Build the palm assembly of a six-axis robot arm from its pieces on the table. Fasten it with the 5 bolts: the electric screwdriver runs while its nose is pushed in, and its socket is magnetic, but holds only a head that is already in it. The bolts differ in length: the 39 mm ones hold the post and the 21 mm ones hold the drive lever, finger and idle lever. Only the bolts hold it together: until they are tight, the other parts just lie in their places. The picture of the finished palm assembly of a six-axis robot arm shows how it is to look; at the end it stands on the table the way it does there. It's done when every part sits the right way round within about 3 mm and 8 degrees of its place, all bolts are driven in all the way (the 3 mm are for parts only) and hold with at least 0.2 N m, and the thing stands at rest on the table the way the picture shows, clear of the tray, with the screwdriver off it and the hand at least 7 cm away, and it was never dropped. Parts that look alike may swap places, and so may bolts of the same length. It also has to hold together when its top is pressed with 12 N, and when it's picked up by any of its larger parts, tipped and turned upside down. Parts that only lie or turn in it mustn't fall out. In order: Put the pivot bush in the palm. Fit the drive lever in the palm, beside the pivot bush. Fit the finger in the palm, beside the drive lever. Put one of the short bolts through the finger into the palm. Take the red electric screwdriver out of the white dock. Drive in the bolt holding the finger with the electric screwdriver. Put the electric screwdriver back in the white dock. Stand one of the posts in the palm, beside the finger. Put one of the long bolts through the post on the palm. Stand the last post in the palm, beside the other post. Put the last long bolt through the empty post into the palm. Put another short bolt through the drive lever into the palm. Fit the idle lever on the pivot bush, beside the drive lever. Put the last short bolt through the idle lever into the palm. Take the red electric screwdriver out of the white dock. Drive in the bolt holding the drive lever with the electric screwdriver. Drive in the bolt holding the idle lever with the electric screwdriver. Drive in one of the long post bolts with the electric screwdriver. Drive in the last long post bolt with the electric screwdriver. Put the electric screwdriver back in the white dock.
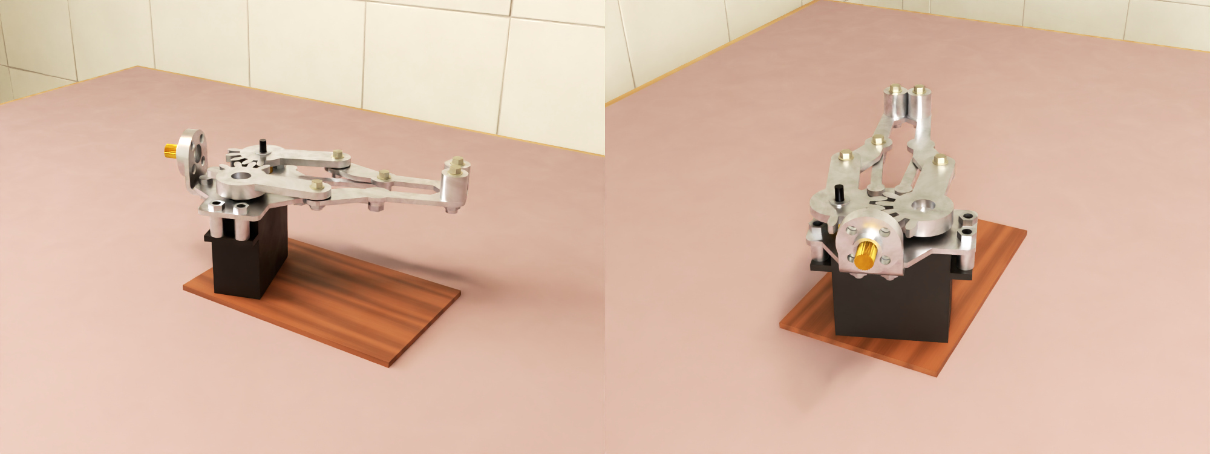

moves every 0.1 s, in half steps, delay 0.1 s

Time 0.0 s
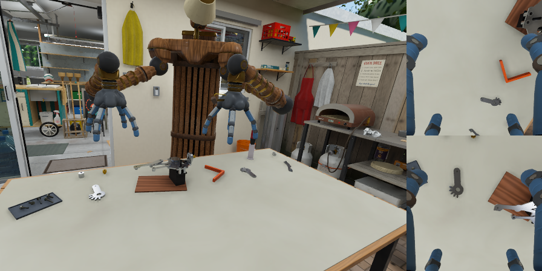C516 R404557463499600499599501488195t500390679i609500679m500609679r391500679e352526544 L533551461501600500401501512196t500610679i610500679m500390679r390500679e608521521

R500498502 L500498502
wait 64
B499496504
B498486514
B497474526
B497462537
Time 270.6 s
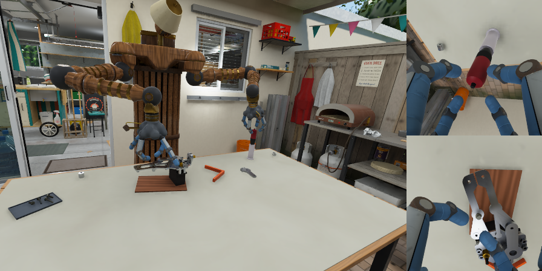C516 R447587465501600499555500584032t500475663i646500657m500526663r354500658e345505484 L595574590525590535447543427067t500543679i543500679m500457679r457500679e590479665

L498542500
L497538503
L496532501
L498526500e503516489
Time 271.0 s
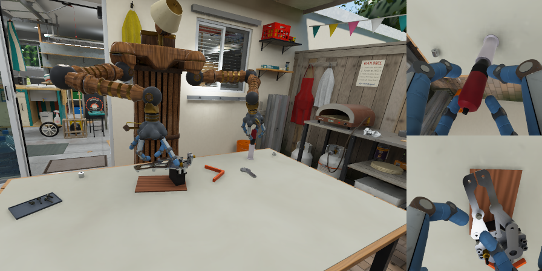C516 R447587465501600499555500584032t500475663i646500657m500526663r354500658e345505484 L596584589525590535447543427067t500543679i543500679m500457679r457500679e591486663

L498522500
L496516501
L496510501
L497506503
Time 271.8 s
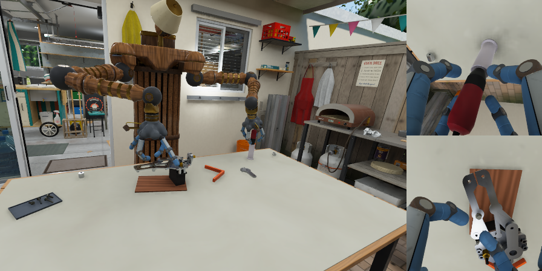C516 R447587465501600499555500584032t500475663i646500657m500526663r354500658e345505484 L596591589526590535447543427066t500543679i543500679m500457679r457500679e592489662

Lt500488500i488500500m500512500r513500500
Lt500488500i487500500m500512500r513500500
Lt500488500i487500500m500513500r513500500
Lt500489500i488500500m500513500r512500500
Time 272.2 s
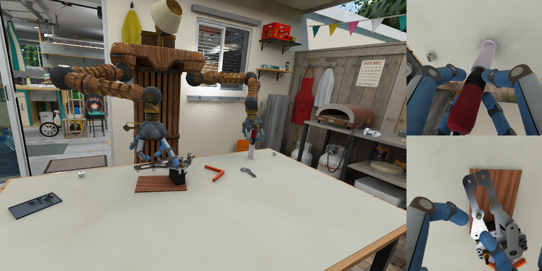C516 R447587465501600499555500584032t500475663i646500657m500526663r354500658e345505484 L596591589526590535447543427042t500530679i530500679m500469679r470500680e592489662

Lt500492496i489500494m500512494r511500494
Lt500484488i477500484m500526483r523500484
Lt500477484i469500477m500535476r532500477
Lt500475485i469499479
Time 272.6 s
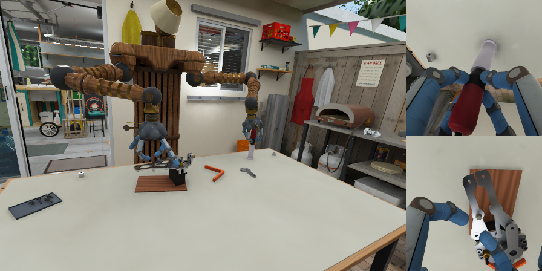C516 R447587465501600499555500584032t500475663i646500657m500526663r354500658e345505484 L596591589525590535447543427036t500528678i525501678m499473678r475501678e592490662

Lt500476486m501532480
Lr531498480
hold
hold
Li470500481
Lm502532480
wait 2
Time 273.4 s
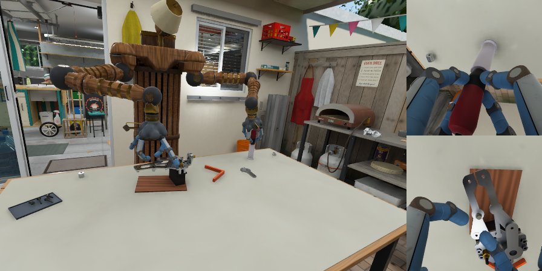C516 R447587465501600499555500584032t500475663i646500657m500526663r354500658e345505484 L596591589525590535447543427035t500527678i525500677m499473678r475501677e592490662

hold
Lt500476486
Li470501481
hold
hold
hold
hold
Lm502532479
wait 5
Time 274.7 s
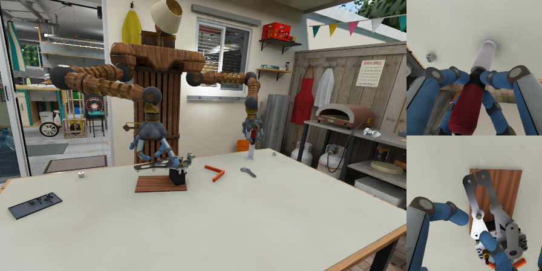C516 R447587465501600499555500584032t500475663i646500657m500526663r354500658e345505484 L596591589525590534447543427035t500527678i525501677m500473678r475501677e592490662

Lt500475485
hold
hold
hold
hold
hold
hold
hold
hold
hold
Lr530498481
hold
hold
hold
hold
Li470501482
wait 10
Li471502482
hold
hold
hold
hold
Lt500475484
hold
hold
hold
hold
hold
hold
Lr529498482
hold
hold
hold
Li471501482
hold
hold
Lr529499482
hold
hold
hold
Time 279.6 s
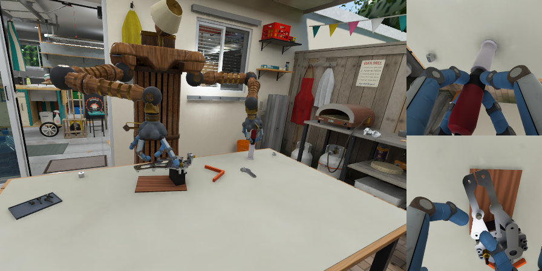C516 R447587465501600499555500584032t500475663i646500657m500526663r354500658e345505484 L596591589525590535447543427034t500527677i525501677m500473678r475501677e592490662

hold
hold
hold
Lt500474485m501533479
hold
hold
hold
hold
hold
Lt500474484
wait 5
R494490501 L499486502
R488476503 L497470503
R470470503 L496446501
R443472504500498500500 L496426501e496456499
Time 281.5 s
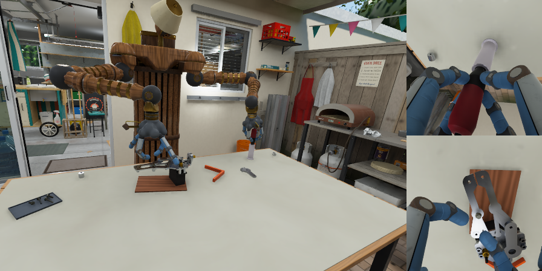C516 R446585465501600499555500584032t500475663i646500657m500526663r354500658e344504484 L596589589525590534447543427035t500527677i525501677m500473678r475501677e591488663

R419478506e435484519 L498414500
R406484505500498500500 L499410502
R401486507500496500500 L499408502e492444502
R401486507500496502500 L499406502
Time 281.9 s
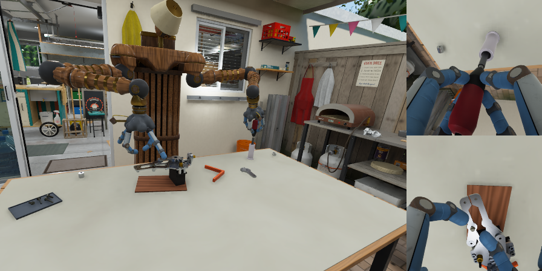C516 R433581466501600498554501584032t500475663i646500657m500526663r354500658e328501489 L596574589526590534447543427034t500527677i525501677m500473677r475501677e589478666

R400488505500496502500 L486412493502502500500
R400490505502496500500 L465424474500506502500i471501483m502532479r529498483e497458472
R400486503502496500500 L443438455500510502500
R398486503500496502500e428484551 L426460442500512502500
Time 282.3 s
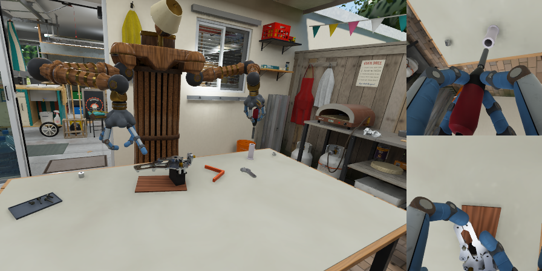C516 R409577467501600498551501586032t500475663i646500657m500526663r354500658e309499499 L592553587526591533445542428034t500527678i525501677m500474677r475501677e587467665

R400486505500496502500 L420480438500512502500
R401486507500496502500 L418492436499514504500e517496411
R401486507500496500500 L418496436499514504500
R399488507500496500500 L418496436499514502500
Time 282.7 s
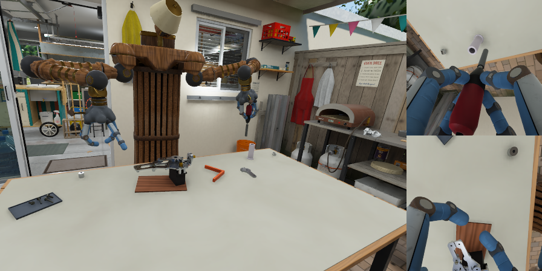C516 R387575468501600498548501588032t500475663i646500657m500526663r354500658e292496512 L576548573527591530437541434034t500527678i525501677m500474677r475501677e590464649

R399488507502496501500e446488563 L416498437497516505500r528499483
R401486507 L416496437497516505500
R407486507500498500500 L418496438497516505500m502531480e493502401
R417488507e465488556 L418496438497518505500
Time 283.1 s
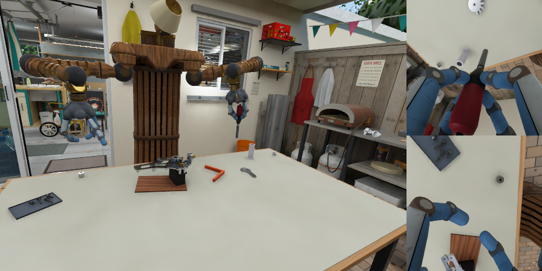C516 R365572468501600499545500589032t500475663i646500657m500526663r354500658e279494527 L558547558529592526429539441034t500527678i525501677m500474677r475501677e592464628

R431488505500498502500 L420494438499518502500e484504397
R452490504 L422496437499518502500
R471494501 L422498435497520505500
R488500503 L420500438497520505500e469506403
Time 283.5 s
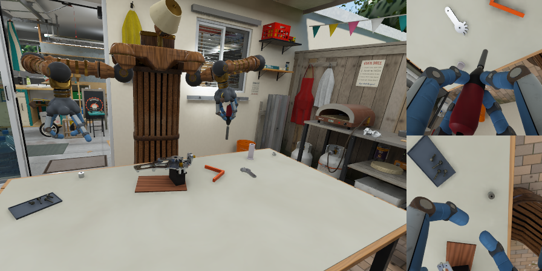C516 R349569469501600499544500590032t500475663i646500657m500526663r354500658e272491539 L540547543530593521421537452034t500527678i525501677m500474677r475501677e588465605

L421496440497518503500
L419498440497518503500
L419498440499520502500
L421496440499520502500e448504410
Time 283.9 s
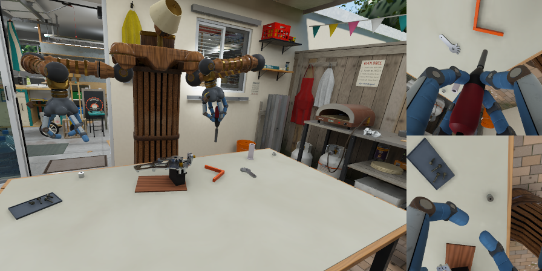C516 R348570469501600499544500590032t500475663i646500657m500526663r354500658e271491540 L522547528531594516414534463033t500527677i525501677m500474677r475501677e581466584

L421496440497520503500
L423496439496520501500t500473483
L423498439498518500500m501531481e439508423
L421498440499518502500
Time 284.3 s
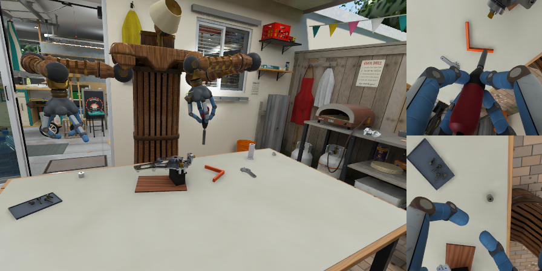C516 R348570469501600499544500590032t500475663i646500657m500526663r354500658e271491540 L504547514532594510409534477033t500527677i525501677m500474677r476501677e569467564

L421498440497518503500
L421498440496518501500e429506433
L421498440496518501500
L421496440496518501500i471501482
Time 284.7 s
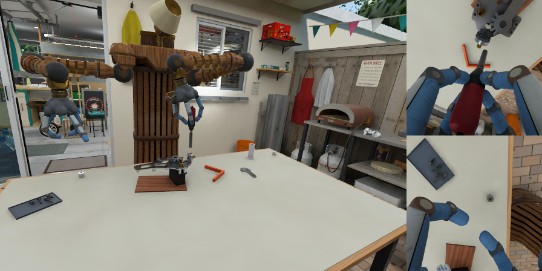C516 R348570469501600499544500590032t500475663i646500657m500526663r354500658e271490540 L486548499533594506406533489033t500527677i525501677m500474677r476501677e554469548

L423496439498516500500e420508446
L421496440498514500500m502530481
L420496438496514499500
L420498438496514499500e413508456
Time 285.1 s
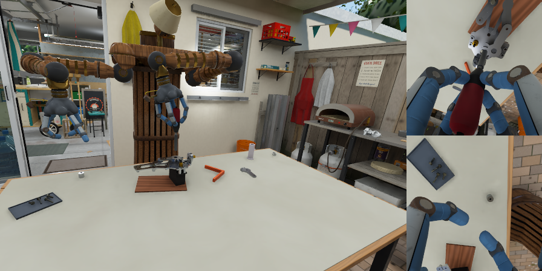C516 R348570469501600499544500590032t500475663i646500657m500526663r354500658e271491540 L468548484533594501406533500033t500527677i525501677m500474677r476501677e536471536

Re503510495 L426504442496512501500
L434512451496512501500e424518470
L456522464
L479526483498504500500
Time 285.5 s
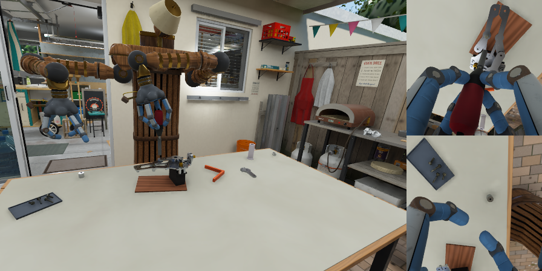C516 R348570469501600499544500590032t500475663i646500657m500526663r354500658e271491540 L451550471534594498406534509033t500527677i525502677m500474677r476501677e518474527

L498526499498502500500r527499484
hold
hold
L501496504
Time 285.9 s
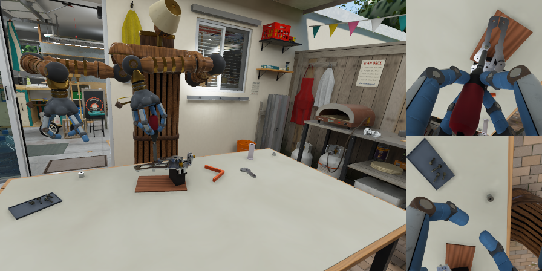C516 R348570469501600499544500590032t500475663i646500657m500526663r354500658e271491539 L449555468534594496406534510033t500527677i525502677m500474677r476501677e514477526

R500498502
hold
Lm502530482
hold
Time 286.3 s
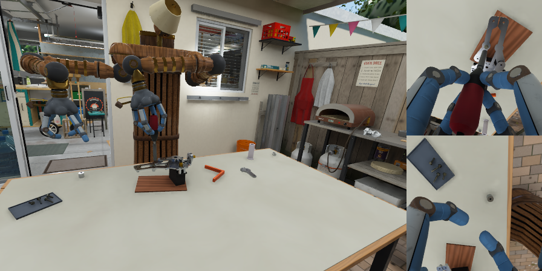C516 R348570469501600499544500590032t500475663i646500657m500526663r354500658e271491539 L448555468534594496406534510033t500527677i525502677m500474677r476501677e515477526

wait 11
Lt500473482
Lm502529482
hold
hold
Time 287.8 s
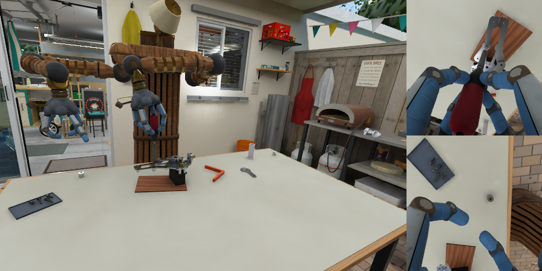C516 R348570469501600499544500590032t500475663i646500657m500526663r354500658e271491539 L449555468533594496406534510033t500527677i525501677m500474677r476501677e515477526

Lm502530482
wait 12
Li470500482
hold
hold
L500500502499500502500
L502508501499500504500
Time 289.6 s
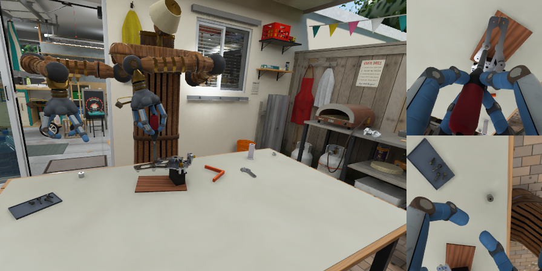C516 R348570469501600499544500590032t500475663i646500657m500526663r354500658e271491539 L449555468533594496406534510033t500526677i525501677m500474677r476501677e515477526

L503510503499500504500
L503508503499500504500e502506500
L501506504r527500485
L501506504
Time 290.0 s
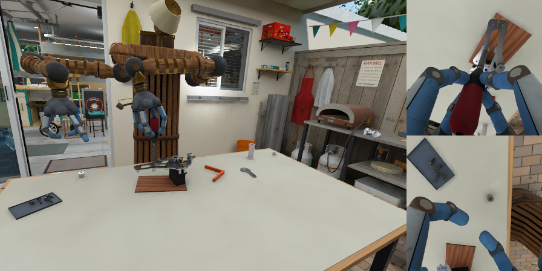C516 R348570469501600499544500590032t500475663i646500657m500526663r354500658e271491539 L449557468531595495405531510033t500526677i525501677m500474677r476501677e517479526

L501504504
L501502504
L501500504m503530482
L500502502
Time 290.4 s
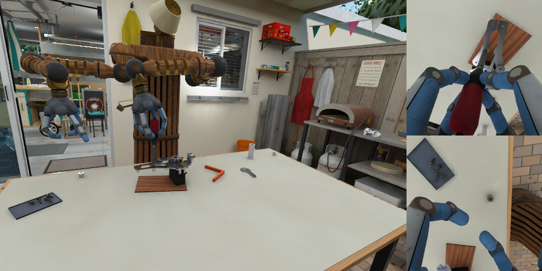C516 R348570469501600499544500590032t500475663i646500657m500526663r354500658e271491539 L449559468530595495405531510033t500526677i525501677m500474677r475501677e517479526

L500504502
L501504504
L501506504i470501481
L501508504
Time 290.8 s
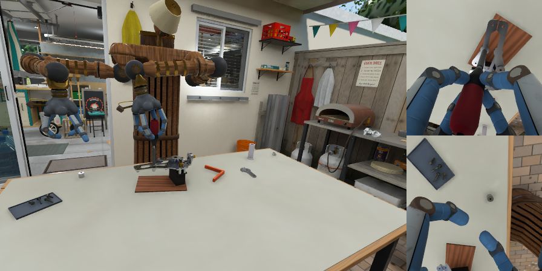C516 R348570469501600499544500590032t500475663i646500657m500526663r354500658e271491539 L449560468530595495405531510033t500526677i525501677m500474677r475501677e517480526

Lr527499484
L502506501
L500506502m503529483
L500508502
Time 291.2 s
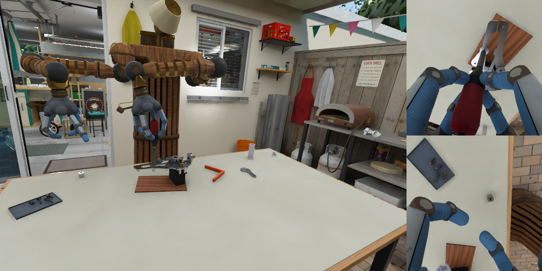C516 R348570469501600499544500590032t500475663i646500657m500526663r354500658e271491539 L449561468531595495406531510033t500526677i525501677m500474676r475501677e517481526

L500508502
L500510500r527499485
L500512500
L502514501
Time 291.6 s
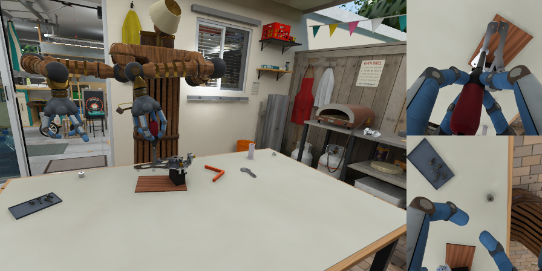C516 R348570469501600499544500590032t500475663i646500657m500526663r354500658e271491539 L448561468531595495406531510032t500526677i525501677m500474676r476501677e516481525

L504518501
L504520501t500478488i469499480m500531482r531499480
L505520503
L503520503m500532481
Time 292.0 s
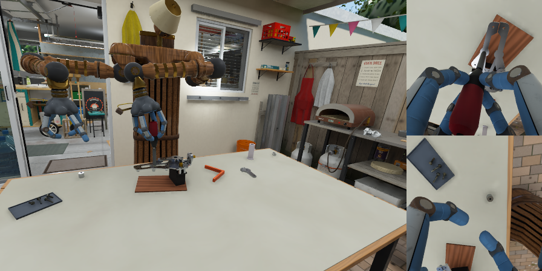C516 R348570469501600499544500590032t500475663i646500657m500526663r354500658e271491539 L448562467531595495406532510032t500525676i525500677m500474676r476500677e515482525

L503522503
Li469501480
L505524503
hold
